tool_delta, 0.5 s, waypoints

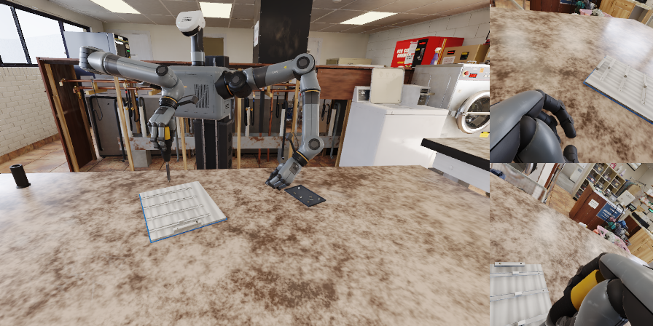R -278 258 777, 1 100 -5, -28 -4 -96, 27, tips 17 27 123, 26 70 125, 6 70 124, -14 42 56. L 104 411 806, -63 67 39, 26 -29 92, 1, tips 17 -34 107, 25 -59 108, 6 -44 75, -13 -40 67. Base. Camera 1245, 1 38 92, 100 -2 0

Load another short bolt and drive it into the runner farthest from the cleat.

R419529532499501500485t504533487i500483496m499482492r500500500 L410535451535454502499t500500500i500500500m500500500r500500500 B500500500
